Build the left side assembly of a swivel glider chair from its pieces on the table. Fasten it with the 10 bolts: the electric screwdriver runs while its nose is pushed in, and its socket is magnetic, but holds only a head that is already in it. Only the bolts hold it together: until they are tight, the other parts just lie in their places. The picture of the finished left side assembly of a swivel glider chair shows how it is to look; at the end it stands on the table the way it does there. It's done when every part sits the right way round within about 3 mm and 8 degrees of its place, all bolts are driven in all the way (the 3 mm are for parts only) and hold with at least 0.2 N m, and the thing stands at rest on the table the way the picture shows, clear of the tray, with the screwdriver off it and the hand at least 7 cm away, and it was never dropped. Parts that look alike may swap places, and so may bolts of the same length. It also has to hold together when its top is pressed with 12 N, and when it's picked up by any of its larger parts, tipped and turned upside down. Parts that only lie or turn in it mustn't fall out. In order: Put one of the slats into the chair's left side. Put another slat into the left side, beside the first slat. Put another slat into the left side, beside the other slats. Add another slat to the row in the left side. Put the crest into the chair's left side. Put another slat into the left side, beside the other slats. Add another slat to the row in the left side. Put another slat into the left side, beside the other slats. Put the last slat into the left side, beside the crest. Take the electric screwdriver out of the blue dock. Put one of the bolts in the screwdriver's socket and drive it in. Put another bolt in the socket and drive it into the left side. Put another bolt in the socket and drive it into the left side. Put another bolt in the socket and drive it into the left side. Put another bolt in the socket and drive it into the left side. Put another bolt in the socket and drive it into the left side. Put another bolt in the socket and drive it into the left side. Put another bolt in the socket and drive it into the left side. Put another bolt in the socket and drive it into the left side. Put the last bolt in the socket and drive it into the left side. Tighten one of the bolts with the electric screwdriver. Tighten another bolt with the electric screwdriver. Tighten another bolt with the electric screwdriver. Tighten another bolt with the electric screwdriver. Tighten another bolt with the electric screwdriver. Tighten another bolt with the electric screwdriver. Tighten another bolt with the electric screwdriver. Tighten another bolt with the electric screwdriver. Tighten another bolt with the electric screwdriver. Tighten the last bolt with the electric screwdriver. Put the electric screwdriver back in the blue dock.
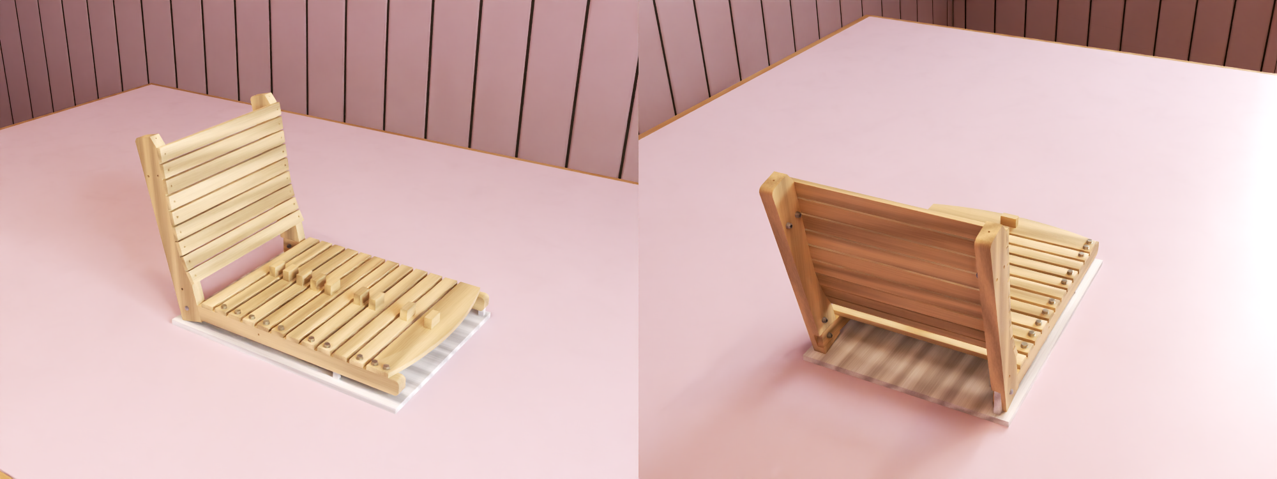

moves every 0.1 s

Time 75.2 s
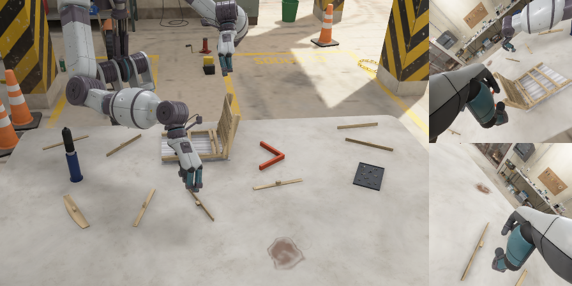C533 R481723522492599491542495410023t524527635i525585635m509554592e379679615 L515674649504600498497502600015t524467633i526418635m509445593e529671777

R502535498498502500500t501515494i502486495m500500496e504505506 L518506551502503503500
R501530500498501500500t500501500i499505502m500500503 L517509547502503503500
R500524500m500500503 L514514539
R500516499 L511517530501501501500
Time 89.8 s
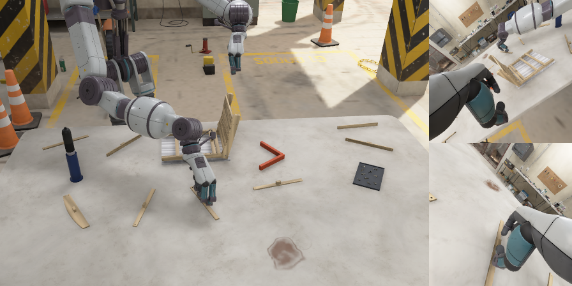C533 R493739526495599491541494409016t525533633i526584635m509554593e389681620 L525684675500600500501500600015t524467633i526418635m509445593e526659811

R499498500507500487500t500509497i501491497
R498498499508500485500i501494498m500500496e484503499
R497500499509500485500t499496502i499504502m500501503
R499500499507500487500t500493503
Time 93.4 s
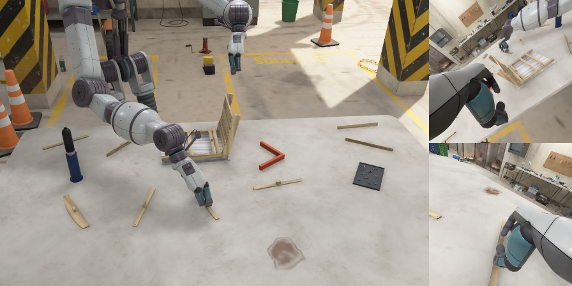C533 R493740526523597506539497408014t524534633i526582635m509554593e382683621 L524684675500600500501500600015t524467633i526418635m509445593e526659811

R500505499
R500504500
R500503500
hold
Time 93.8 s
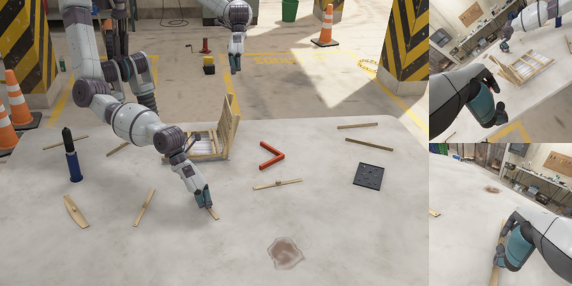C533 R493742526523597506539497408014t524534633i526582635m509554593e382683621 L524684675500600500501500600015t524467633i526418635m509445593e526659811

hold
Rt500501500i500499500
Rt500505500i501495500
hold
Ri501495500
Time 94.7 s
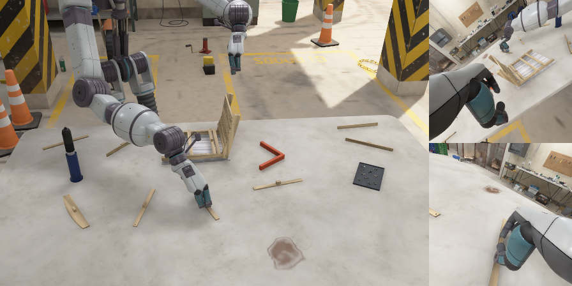C533 R493742526523597506539497408006t524538633i527574636m509554593e382683621 L524684675500600500501500600015t524467633i526418635m509445593e526659811

Rt500502499i500498498m500500497
Rt501506498i501498498m500499496
Rt500505498m500500496
Rt500505499i501495499m500500496
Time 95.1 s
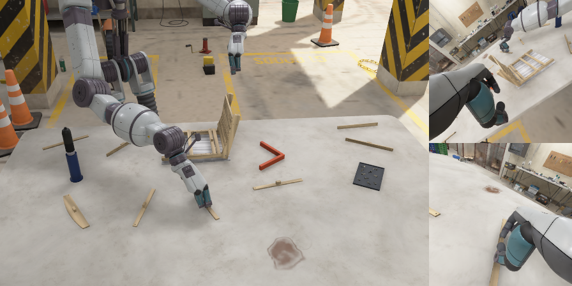C533 R493742526523597506539497408004t525539632i527573635m509554589e382683621 L524684675500600500501500600015t524467633i526418635m509445593e526659811

Rm500500496
Rt500505499m500500496
Rt501506499i501494498m500500496
Rm500500496
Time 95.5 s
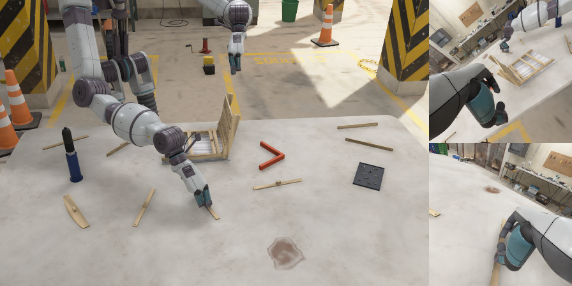C533 R493742526523597506539497408004t524539633i527573636m509554584e382683621 L524684675500600500501500600015t524467633i526418635m509445593e526659811

Rm500500496
Rm500501497
R500501500m500501498
Rm500501499
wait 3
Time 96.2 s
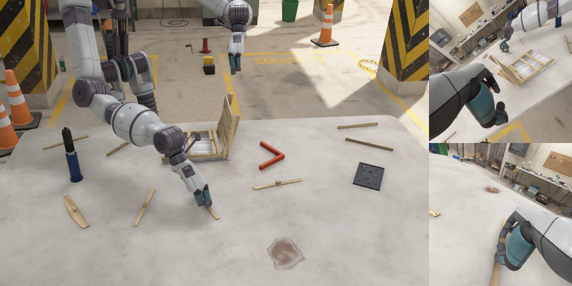C533 R493742526523597506539497408004t525540633i527573636m509556579e382683621 L524684675500600500501500600015t524467633i526418635m509445593e526659811

Rt501505498
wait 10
R500496500
R500485500i500495497
R500471503500502500500t501504499
R499460511500503500500
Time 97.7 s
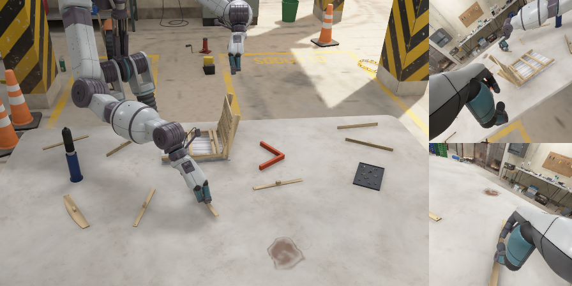C533 R493736526523597506538496408004t525539633i527573636m509556579e381683621 L525684675500600500501500600015t524467633i526418635m509445593e526659811

R500461524501504500500i501495498
R502468537501506499500
R503478548501507500500i501496498
R501485553501507500500
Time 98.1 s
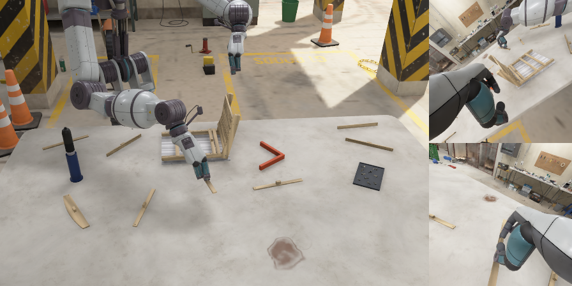C533 R493722541525597504530497405005t525539633i527573636m509556579e377689628 L524684675500600500501500600015t524467633i526418635m509445593e526659811

R500489554501507500500e493519529
R500495555501507500500
R501498555501507500500e490512520
R504501556501508500500e491509517
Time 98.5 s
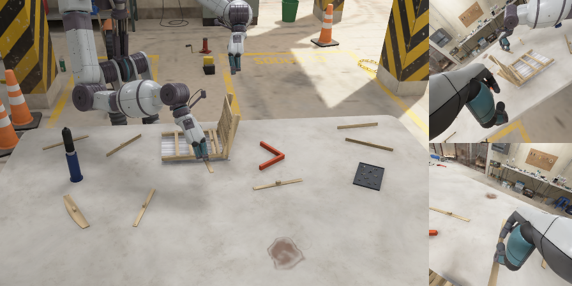C533 R493718564527596502519497402005t525539633i527573636m509556579e373697640 L524684675500600500501500600015t524467633i526418635m509445593e526659811

R504502554501508500500e494508516
R504504556501507500500e494507515
R503503556501507500500e494505511
R504505555501507500500e497504510
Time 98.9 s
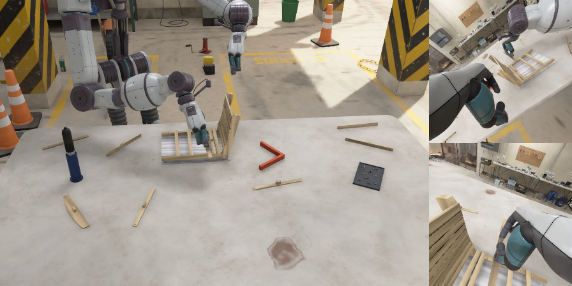C533 R494719587528596499507496400005t525539633i527573636m509556579e370700647 L525684675500600500501500600015t524467633i526418635m509445593e526659811

R504509553501506500500e498504508
R502512550501505501500e497503506
R500516543501503501500
R502518531501502500500e499506515
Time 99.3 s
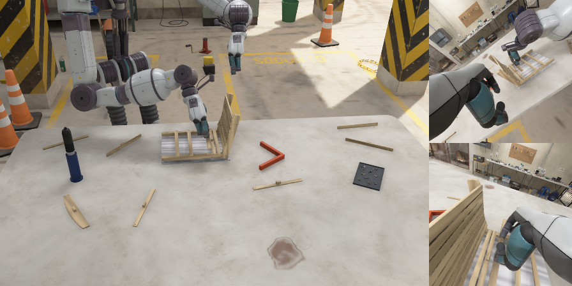C533 R495723608528596497500497400005t525539633i527573635m509556579e368702651 L524684675500600500501500600015t524467633i526418635m509445593e526659811

R503521520
R502519508
R500514501
R499509499
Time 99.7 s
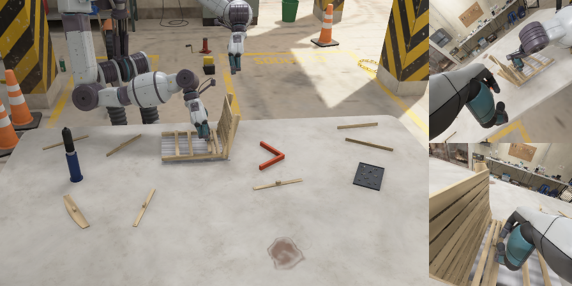C533 R496731613528596497499497400005t525539633i527573635m509556579e368704655 L524684675500600500501500600015t524467633i526418635m509445593e526659811

R499505499
hold
R500501500
hold
hold
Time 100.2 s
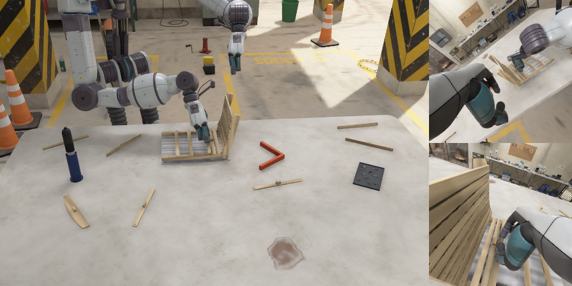C533 R496733613528596497499497400005t525539633i527573635m509556579e367704656 L524684675500600500501500600015t524467633i526418635m509445593e526659811

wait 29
R499501500
R499502501500498500500
R499503501500497500500
R499503500500498500500
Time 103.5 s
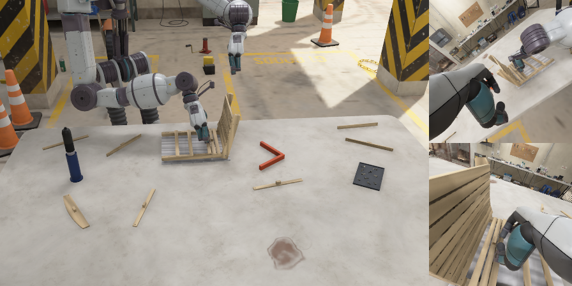C533 R495733613528596498501497400005t525539633i527573635m509556579e366704655 L524684675500600500501500600015t524467633i526418635m509445593e526659811

R499502500
R499501500
R500501500
hold
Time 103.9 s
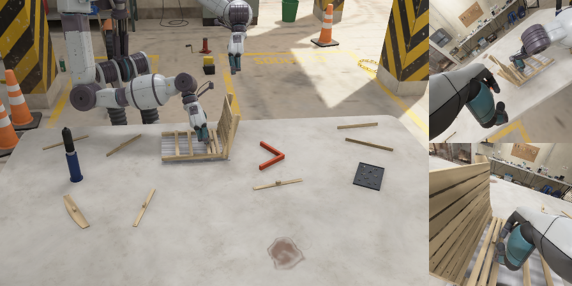C533 R495734613528596498502497400005t525539633i527573635m509556579e366704655 L524684675500600500501500600015t524467633i526418635m509445593e526659811

hold
R500501499
hold
R500501500
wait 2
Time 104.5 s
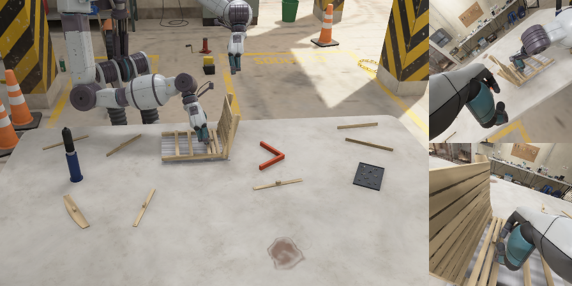C533 R495734613528596498502497400005t525539633i527573635m509556579e366704655 L524684675500600500501500600015t524467633i526418635m509445593e526659811

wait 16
Rt500503499i500498499
Rt500501500i500499500
Rt500499500i500501500
hold
Rt500499500i500501500
Rt500498500i500501500
Rt500496500i500503499
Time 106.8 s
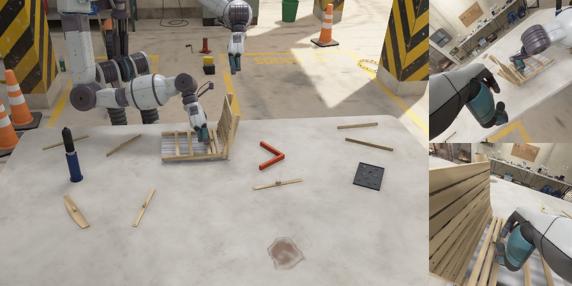C533 R495734613528596498502497400008t525537633i527575636m509556579e366704655 L524684675500600500501500600015t524467633i526418635m509445593e526659811

Ri500502500
Rt500497501
Ri500501500m500500501
R501500500t500495501i499505500m500499505
R501500500i499506500m500500507
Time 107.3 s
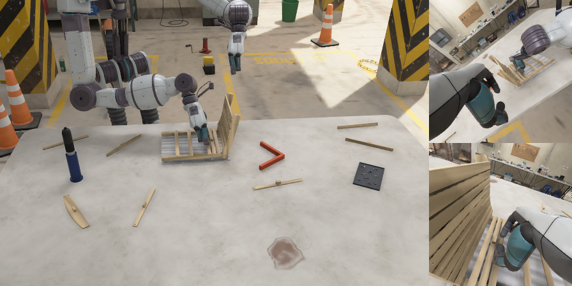C533 R495734613528596498502497400013t525534633i527578635m509555581e366704655 L524684675500600500501500600015t524467633i526418635m509445593e526659811

R501499500t499495500m500500507
R500498500m500500507
R500497500t499500500m500499506
R500496500t500503500m500499504e500498496
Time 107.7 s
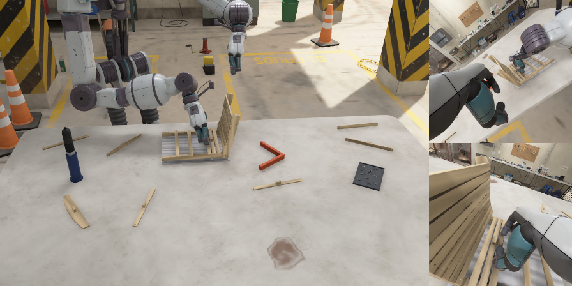C533 R495734613528596498502497400019t524529633i526583636m509555590e366704655 L524684675500600500501500600015t524467633i526418635m509445593e526659811

R500495500t500504500m500500502
R499494500
R499495501t500502500
Rm500500501
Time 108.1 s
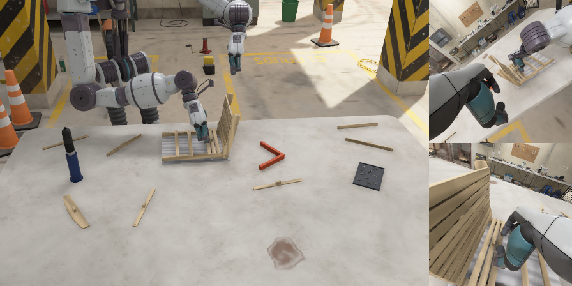C533 R495731613528596498502497400015t524533633i526583636m509554592e366703654 L524684675500600500501500600015t524467633i526418635m509445593e526659811

hold
hold
hold
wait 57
R500498500t500498500i500502500
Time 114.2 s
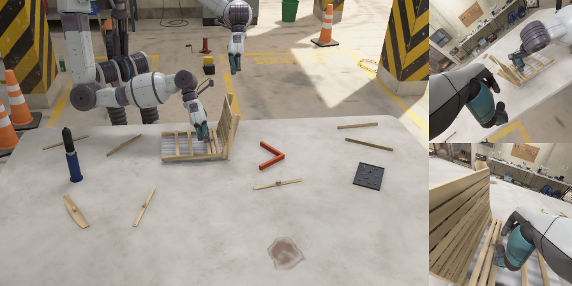C533 R495731613528596498502497400014t524534633i526583636m509554593e366703654 L524684675500600500501500600015t524467633i526418635m509445593e526659811

R499487499500498500500
R498474499500496500500
R494461498500491501500e495493481
R490454499500487501500
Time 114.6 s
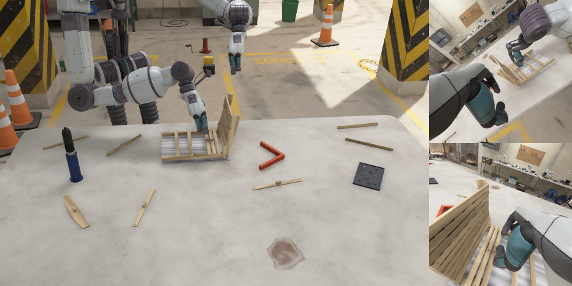C533 R494721613528596500508497400017t524532633i526585636m509554593e365702650 L525684675500600500501500600015t524467633i526418635m509445593e526659811

R485451499500484501500e484487469
R482452501500482502500
R482452501500481502500
R483455501500481501500e484482467
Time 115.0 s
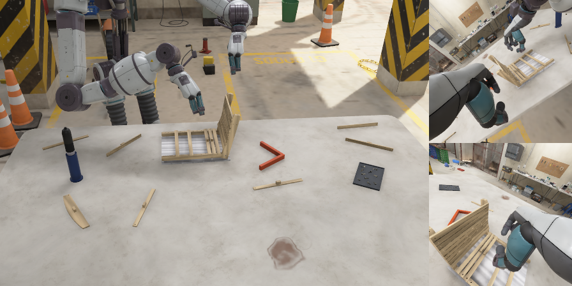C533 R486697613525597506537496407017t524532633i526585636m509554593e358696637 L524684675500600500501500600015t524467633i526418635m509445593e526659811

R482459500500480501500
R479463500500480502500
R474467501501481501500
R470472502501481501500
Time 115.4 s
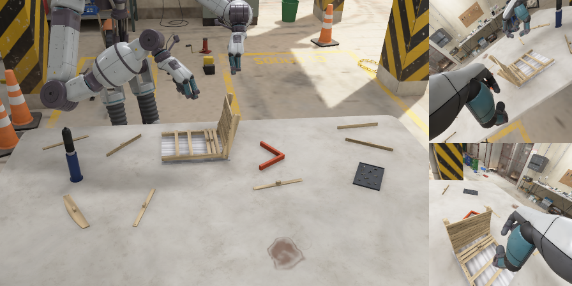C533 R476682614521597512561496421017t524532633i526585636m509554593e349688625 L525684675500600500501500600015t524467633i526418635m509445593e526659811

R467477503500481501500
R466481503500481501500
R464486502500481501500
R463490501500481501500
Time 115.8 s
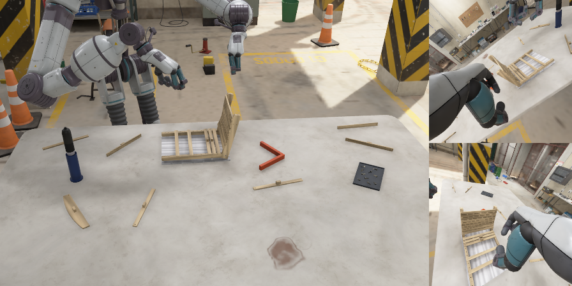C533 R461675616515598515581496442017t524532633i526585636m509554593e332678617 L524684675500600500501500600015t524467633i526418635m509445593e526659811

R463494503500481501500
R463497504501481501500
R462499503501481501500
R462501501500481500500
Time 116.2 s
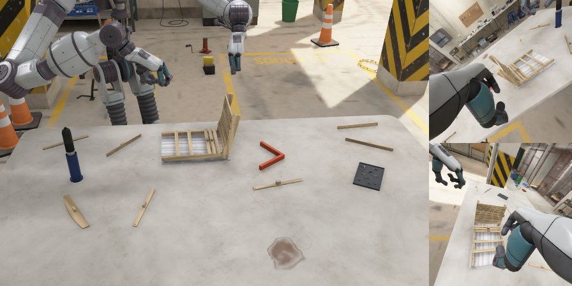C533 R447673617510598517593497463017t524532633i526585636m509554593e311666614 L524684675500600500501500600015t524467633i526418635m509445593e526659811

R462505502500481500500
R462508503500481500500
R463512503500482500500
R465515502500482501500
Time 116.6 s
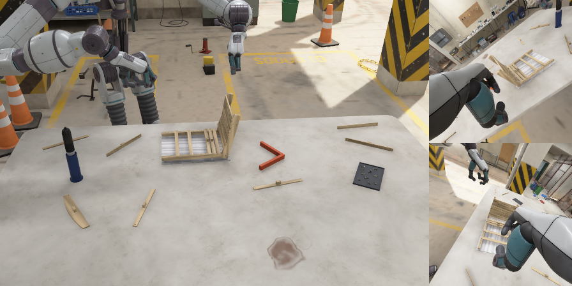C533 R429677619505598517600496494017t524532633i526585636m509554593e291650616 L524684675500600500501500600015t524467633i526418635m509445593e526659811

R468521501500481501500
R470525501500481500500
R472530501500482500500
R475533501500482500500
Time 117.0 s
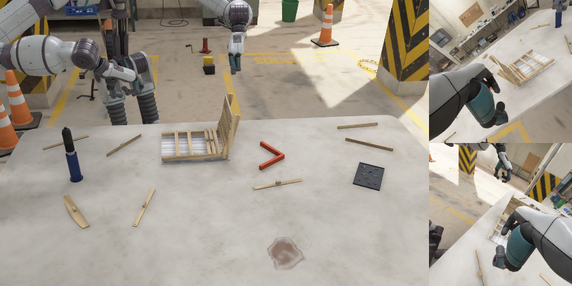C533 R416689620500599517597496522017t524532633i526585636m509554593e280638618 L524684675500600500501500600015t524467633i526418635m509445593e526659811

R479538500500481500500
R481541499499481501500
R484543500499481500500
R485544500499482500500
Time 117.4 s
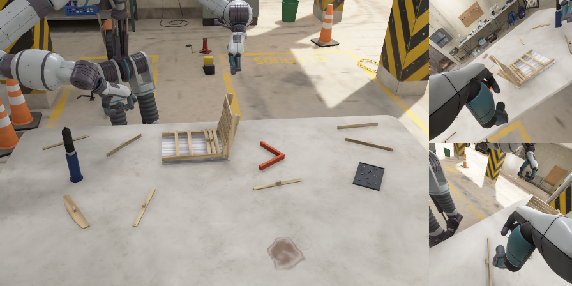C533 R408707620497599515587495549017t524532633i526585636m509554593e280642620 L524684675500600500501500600015t524467633i526418635m509445593e526659811

R487547501499482500500
R490547502499482500500
R493546503499484500500
R494543503499487500500
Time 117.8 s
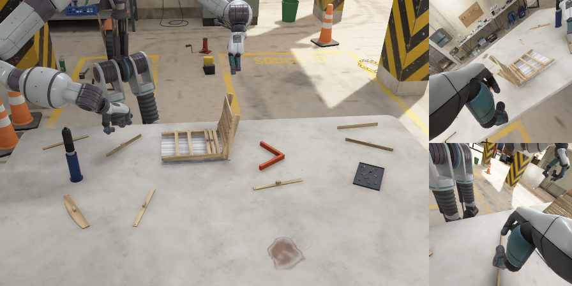C533 R404725621494599513574495568017t524532633i526585636m509554593e285652623 L524684675500600500501500600015t524467633i526418635m509445593e526659811

R496537502499491500500
R498530500499495501500
R500521500
R501514500
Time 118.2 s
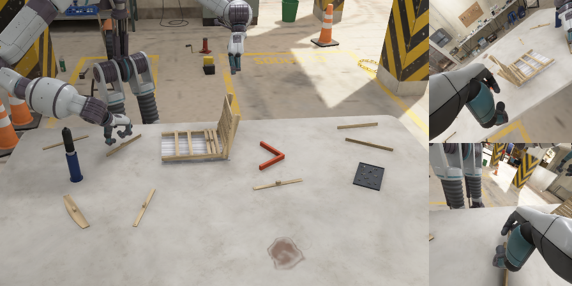C533 R403738621493599512567496574017t524532633i526585636m509554593e290659625 L524684675500600500501500600015t524467633i526418635m509445593e526659811

R501507501
hold
R499500500
hold
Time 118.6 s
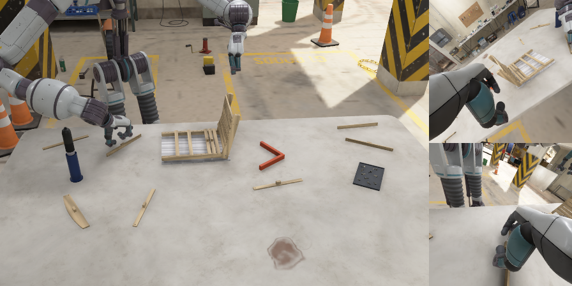C533 R403740621492599512567496574017t524532633i526585636m509554593e290660625 L524684675500600500501500600015t524467633i526418635m509445593e526659811

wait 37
R501501500
R501503499500500499500
R502506499500499499500
R502507499
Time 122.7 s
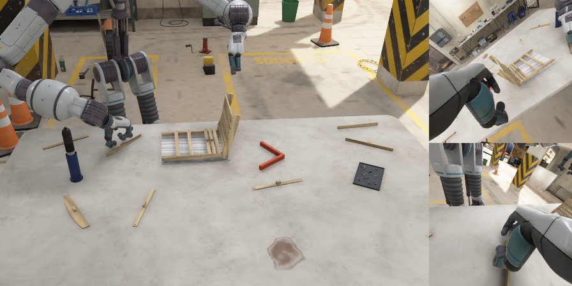C533 R403741621493599512567496574017t524532633i526585636m509554593e291660625 L524684675500600500501500600015t524467633i526418635m509445593e526659811

R503506498
R505503495
R507501494
R507500495
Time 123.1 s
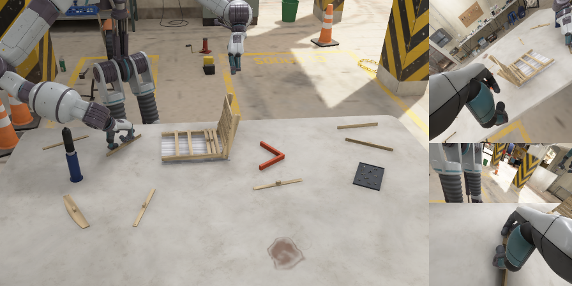C533 R405743619493599512567496574017t524532633i526585636m509554593e293662625 L524684675500600500501500600015t524467633i526418635m509445593e526659811

R506499496
R506498497
R505498497499500499500
R505498497
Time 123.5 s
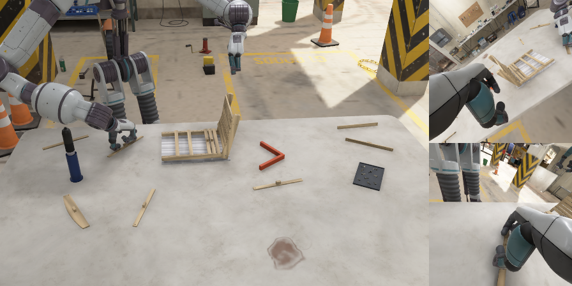C533 R408742618494599511567496575017t524532633i526585636m509554593e295664624 L524684675500600500501500600015t524467633i526418635m509445593e526659811

R505497496500500500500
R505497496
R504497497
R504496497
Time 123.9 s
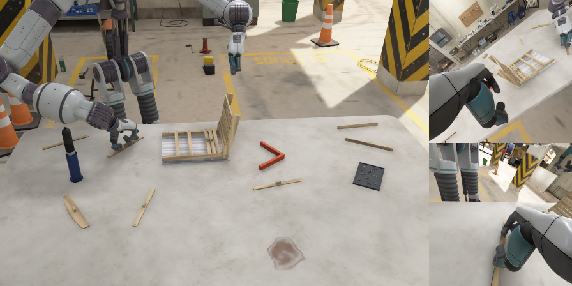C533 R410741616494599511567496574017t524532633i526585636m509554593e297664624 L524684675500600500501500600015t524467633i526418635m509445593e526659811

R505495496
R505494497
R504495498
hold
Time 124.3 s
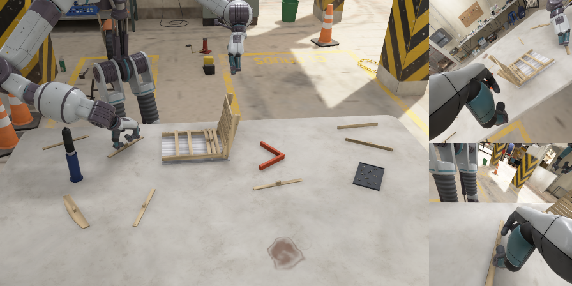C533 R411739615494599511567496575017t524532633i526585636m509554593e298665622 L524684675500600500501500600015t524467633i526418635m509445593e526659811

hold
R500500500
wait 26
Rt500501500i500499500
Ri500498499
R499501501t500503499i500496499m500500498
R498501502t500505498i500495498m500499496
R498502502t500505498
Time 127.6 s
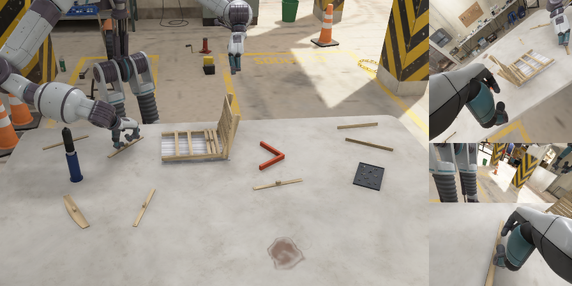C533 R411739615494599511567496575012t524535632i526581634m509554591e298665623 L524684675500600500501500600015t524467633i526418635m509445593e526659811

R499503501t500499501i500502501m500500502
R499505501
R500505501
R500505501
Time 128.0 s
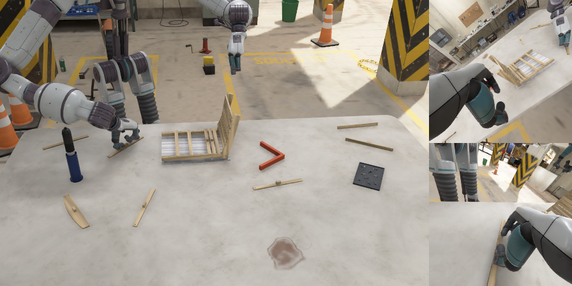C533 R411741616494599511567496574013t524535633i526582635m509554593e298665623 L524684675500600500501500600015t524467633i526418635m509445593e526659811

R500504500t500499500
R500503500
R500502500
hold
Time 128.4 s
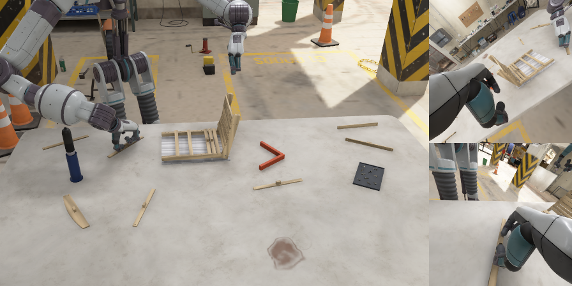C533 R411742615494599511567496574014t524534633i526583635m509554593e298666623 L524684675500600500501500600015t524467633i526418635m509445593e526659811

Rt500501500i500499500
Rt500504500i500496500
Rt500505500i500495500
Ri500495500
Ri501495500
